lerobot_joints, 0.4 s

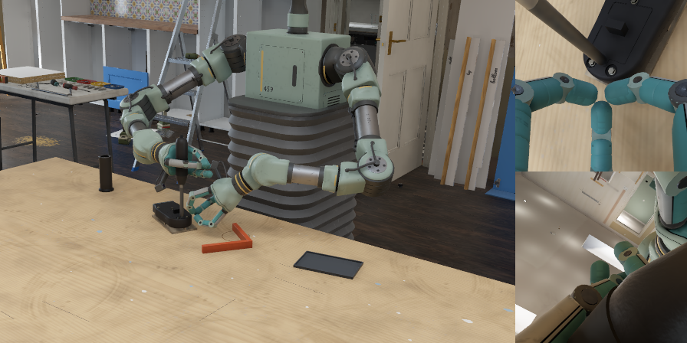R joints 57 34 -80 93 -21 27 -23, 518 53 192, 16 99 -2, -99 16 -1, 23, tips 0 27 135, 14 14 156, -11 5 153. L joints 40 36 -64 107 -139 48 -107, 502 12 49, 38 -70 -60, -89 -45 -3, 8, tips 0 12 133, 10 -6 132, -10 -5 133. Torso joints 356. Base. Camera 1760 1157 689, -77 -57 -29, -60 80 3
{"right_j1.pos": 56.7, "right_j2.pos": 34.2, "right_j3.pos": -79.6, "right_j4.pos": 92.6, "right_j5.pos": -20.7, "right_j6.pos": 27.4, "right_j7.pos": -23.0, "right_grip.pos": 16, "right_thumb_x.pos": 0.0, "right_thumb_y.pos": 27.1, "right_thumb_z.pos": 134.6, "right_index_x.pos": 14.2, "right_index_y.pos": 14.1, "right_index_z.pos": 156.0, "right_middle_x.pos": -10.8, "right_middle_y.pos": 4.8, "right_middle_z.pos": 152.8, "left_j1.pos": 40.4, "left_j2.pos": 35.7, "left_j3.pos": -63.7, "left_j4.pos": 107.0, "left_j5.pos": -139.4, "left_j6.pos": 48.1, "left_j7.pos": -107.3, "left_grip.pos": 6, "left_thumb_x.pos": 0.0, "left_thumb_y.pos": 12.2, "left_thumb_z.pos": 133.0, "left_index_x.pos": 10.4, "left_index_y.pos": -6.1, "left_index_z.pos": 132.3, "left_middle_x.pos": -10.3, "left_middle_y.pos": -5.5, "left_middle_z.pos": 132.5, "t1.pos": 356.2, "forward.pos": 0.0, "left.pos": 0.0, "turn_left.pos": 0.0}

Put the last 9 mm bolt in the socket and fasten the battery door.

{"right_j1.pos": 53.6, "right_j2.pos": 33.3, "right_j3.pos": -77.5, "right_j4.pos": 90.2, "right_j5.pos": -21.1, "right_j6.pos": 30.1, "right_j7.pos": -26.2, "right_grip.pos": 18, "right_thumb_x.pos": 8.0, "right_thumb_y.pos": 35.2, "right_thumb_z.pos": 127.5, "right_index_x.pos": 13.2, "right_index_y.pos": 7.5, "right_index_z.pos": 154.6, "right_middle_x.pos": -10.9, "right_middle_y.pos": 3.4, "right_middle_z.pos": 153.7, "left_j1.pos": 40.5, "left_j2.pos": 35.6, "left_j3.pos": -63.8, "left_j4.pos": 106.7, "left_j5.pos": -139.1, "left_j6.pos": 48.0, "left_j7.pos": -107.5, "left_grip.pos": 6, "left_thumb_x.pos": 0.0, "left_thumb_y.pos": 12.3, "left_thumb_z.pos": 133.0, "left_index_x.pos": 10.2, "left_index_y.pos": -5.5, "left_index_z.pos": 132.4, "left_middle_x.pos": -10.5, "left_middle_y.pos": -5.6, "left_middle_z.pos": 132.7, "t1.pos": 355.7, "forward.pos": 0.0, "left.pos": 0.1, "turn_left.pos": 0.0}
